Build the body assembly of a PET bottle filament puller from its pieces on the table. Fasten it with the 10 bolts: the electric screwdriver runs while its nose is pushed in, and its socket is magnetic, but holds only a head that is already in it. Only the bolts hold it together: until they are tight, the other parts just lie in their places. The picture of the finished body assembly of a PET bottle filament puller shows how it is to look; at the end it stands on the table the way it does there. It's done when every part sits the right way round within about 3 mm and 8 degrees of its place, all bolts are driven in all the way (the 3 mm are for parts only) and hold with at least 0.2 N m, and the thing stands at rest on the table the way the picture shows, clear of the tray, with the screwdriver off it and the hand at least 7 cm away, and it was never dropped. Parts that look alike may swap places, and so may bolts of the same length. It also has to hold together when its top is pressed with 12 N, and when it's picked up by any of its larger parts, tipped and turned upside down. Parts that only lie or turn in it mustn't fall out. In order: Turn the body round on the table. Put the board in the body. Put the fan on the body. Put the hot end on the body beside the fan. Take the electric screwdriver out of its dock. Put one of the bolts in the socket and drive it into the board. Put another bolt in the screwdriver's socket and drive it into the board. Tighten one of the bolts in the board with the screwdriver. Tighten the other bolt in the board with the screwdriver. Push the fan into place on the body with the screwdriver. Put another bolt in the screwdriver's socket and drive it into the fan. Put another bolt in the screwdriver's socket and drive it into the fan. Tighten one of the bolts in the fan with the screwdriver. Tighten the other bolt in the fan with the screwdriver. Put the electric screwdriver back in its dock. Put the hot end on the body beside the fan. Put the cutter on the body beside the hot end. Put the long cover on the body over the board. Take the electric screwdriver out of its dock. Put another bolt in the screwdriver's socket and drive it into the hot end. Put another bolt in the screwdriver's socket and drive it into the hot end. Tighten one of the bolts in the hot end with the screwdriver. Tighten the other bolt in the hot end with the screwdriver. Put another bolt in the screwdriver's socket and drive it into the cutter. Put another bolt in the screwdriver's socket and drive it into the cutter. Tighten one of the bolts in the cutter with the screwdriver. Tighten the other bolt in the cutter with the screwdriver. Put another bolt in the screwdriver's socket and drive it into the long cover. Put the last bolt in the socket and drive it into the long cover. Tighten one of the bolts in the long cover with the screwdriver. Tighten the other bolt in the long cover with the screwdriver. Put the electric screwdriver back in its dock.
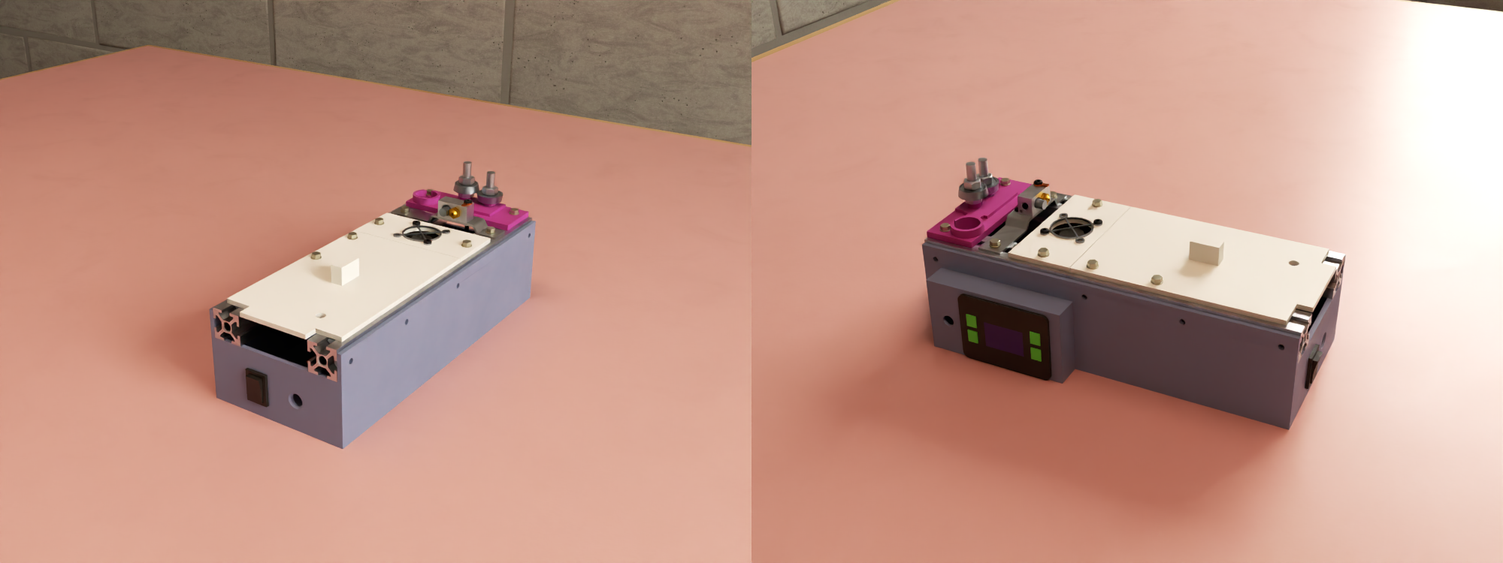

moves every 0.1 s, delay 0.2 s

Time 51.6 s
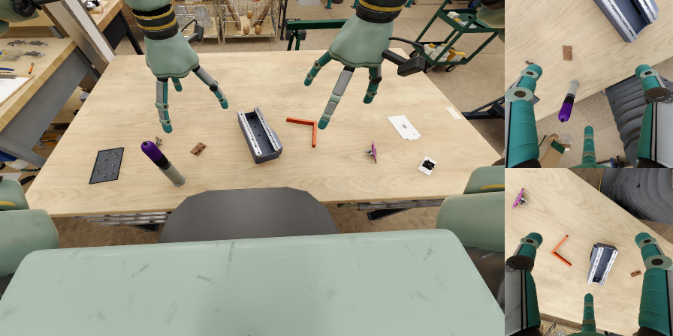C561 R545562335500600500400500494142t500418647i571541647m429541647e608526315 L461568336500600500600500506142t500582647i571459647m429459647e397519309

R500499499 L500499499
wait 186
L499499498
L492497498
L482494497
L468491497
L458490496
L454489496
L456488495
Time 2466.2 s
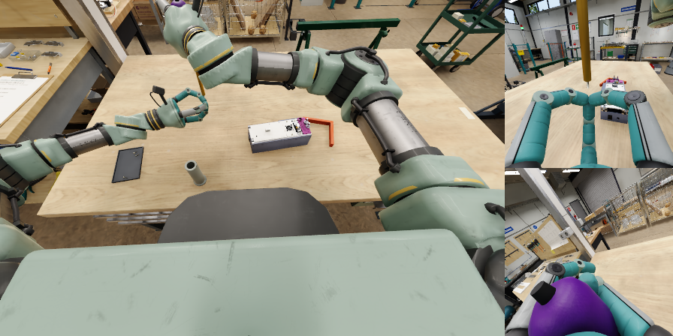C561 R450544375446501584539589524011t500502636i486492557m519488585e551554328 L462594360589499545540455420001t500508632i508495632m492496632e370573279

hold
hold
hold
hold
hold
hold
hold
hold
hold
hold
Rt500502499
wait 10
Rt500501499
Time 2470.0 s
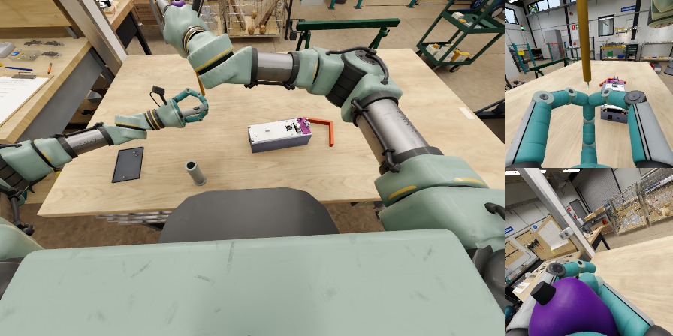C561 R450544375446501584539589524011t500503636i486492557m519488585e551554328 L462594360589499545540455420001t500508632i508495632m492496632e370573279

R535496504
R545496506 L503499499
R553499508 L510501500501501503500t500500501
R556503508 L519504501501501506500t500502501i501500500m499499500e509493516
R557510509t500502499 L532507503502502510500t500503501i502499500m498499500
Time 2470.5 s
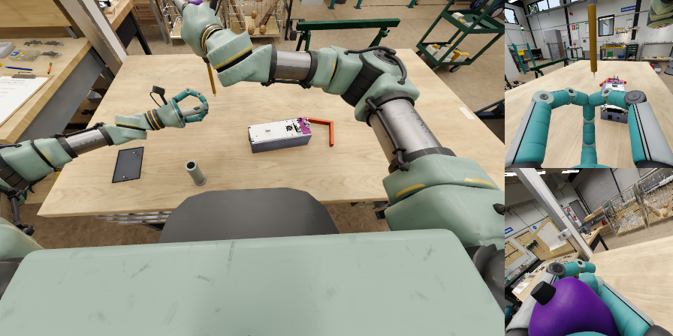C561 R463544377446501584538589524011t500503636i486492557m519488585e567554327 L462595360589499545540455420001t500508632i508495632m492496632e371573279

R557516509 L541509504502503513500t500503500i503499500m497498500e520484533
R556521509 L549511505503504515500t500502500m498499500
R556523508 L553512505503505517500e533476543
R555523508 L555512505503506517500
R554523509 L555512505503507518500
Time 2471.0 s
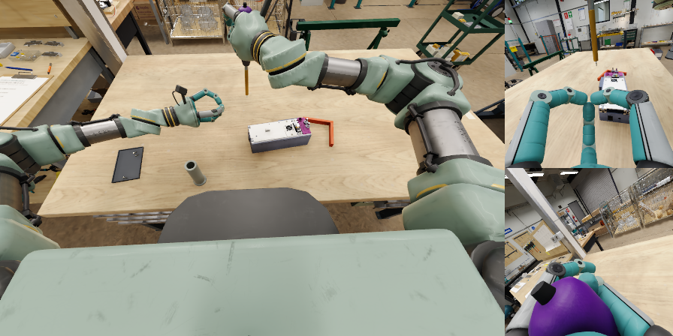C561 R488551382446501584539589524011t500502636i486492557m519488585e591558320 L478600362590513541543465417007t500512633i510495632m490494632e380566293

R554523510 L555514505502507517500
R555522510500499499500 L555514505502508517500
R555522508 L555514505502508516500
R553522507 L555514505503509516500
R551521506 L555513505503509515500
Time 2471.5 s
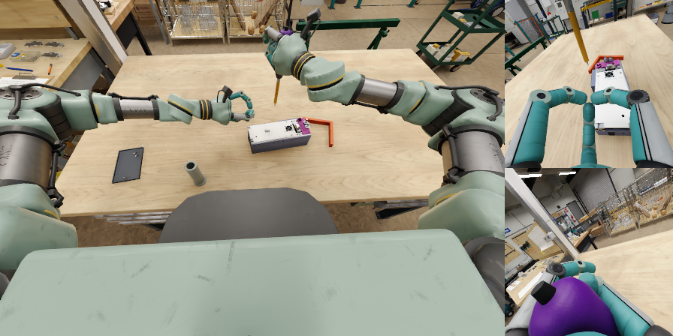C561 R513561390446500584539589525011t500502636i486492557m519488585e609562312 L503606368589533532540478411008t500512633i511494632m490494632e398557312

R549521506 L554512504502510515500
R542520504 L549511504501509513500
R533519503 L542510504501508511500
R520517502t500501499 L530509503501506508500
R508514500 L520505502501505506500
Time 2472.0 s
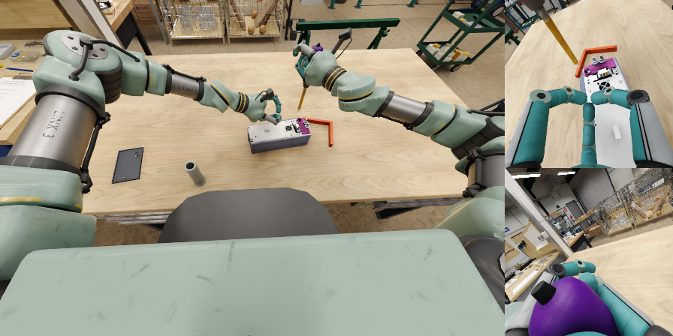C561 R536571393445500584539589525011t500502636i486492557m519488585e622568298 L528614370583553520530490405008t500512633i511494632m490494632e431543324

R500509499 L510502500
Rt500502499
hold
hold
hold
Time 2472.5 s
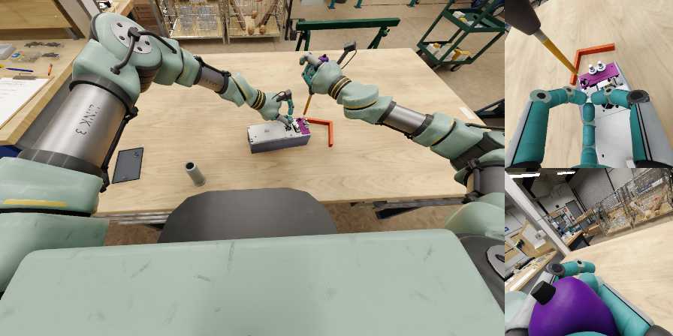C561 R541578394445500584539589525011t500502636i486492557m519488585e623572295 L537617372579559515524493403008t500512633i511494632m490494632e446539326

R500498499
Rt500503499
hold
hold
hold
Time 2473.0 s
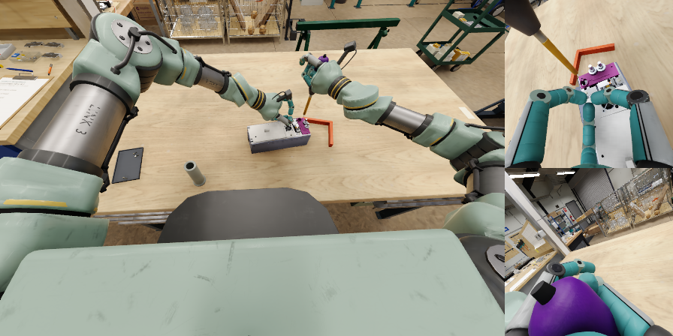C561 R541578394445500584539589525011t500502636i486492557m519488585e623573295 L537617372579559515524493403008t500512633i511494632m490494632e446539326

hold
hold
Rt500504496
Rt500502498
Rt500502499
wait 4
Rt500502499
hold
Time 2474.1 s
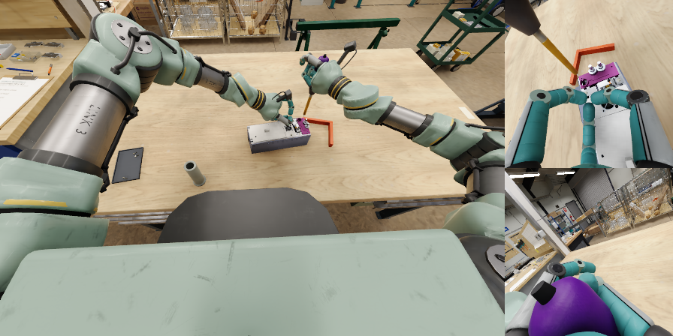C561 R541578394445500584539589525011t500502636i486492557m519488585e623573295 L537617372579559515524493403008t500512633i511494632m490494632e446540326

hold
hold
hold
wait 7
Ri527520464
hold
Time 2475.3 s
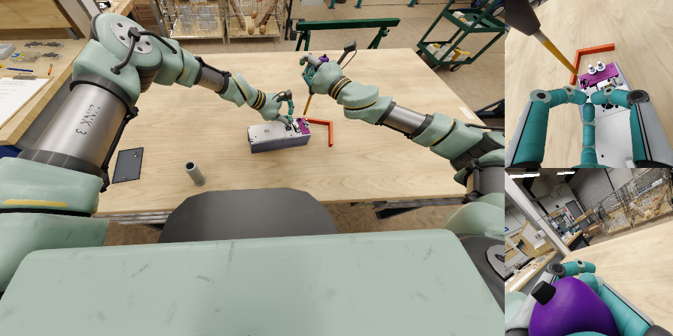C561 R541578394445500584539589525011t500502636i486492557m519488585e623573295 L537617372579559515524493403008t500512633i511494632m490494632e446539326

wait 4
Rt500501499
hold
hold
hold
Rt500502499
hold
hold
Rt500503499
hold
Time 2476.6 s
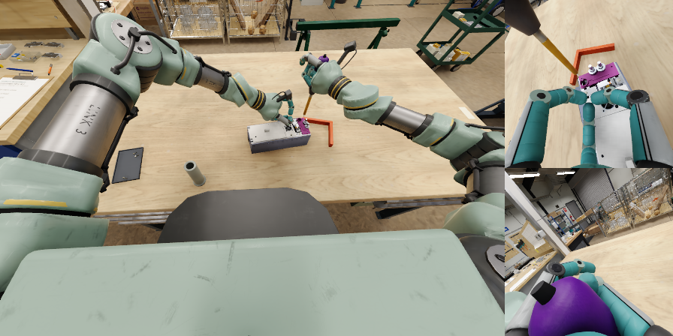C561 R541578394445500584539589525011t500502636i486492557m519488585e623573295 L537617372579559515524493403008t500512633i511494632m490494632e446539326

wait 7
Rt500502499
hold
hold
hold
hold
hold
hold
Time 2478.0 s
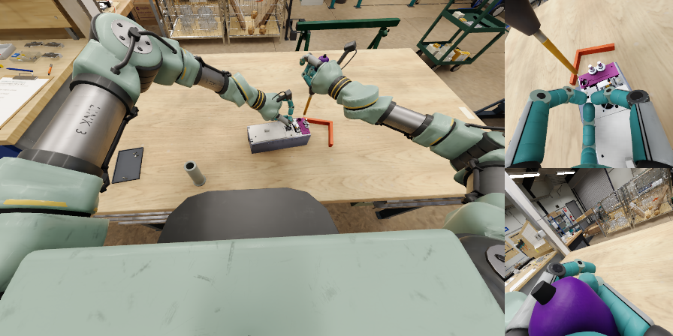C561 R541578394445500584539589525011t500503636i486492557m519488585e623573295 L537617372579559515524493403008t500512633i511494632m490494632e446539326

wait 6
Rt500501499
hold
hold
hold
Rt500502499
hold
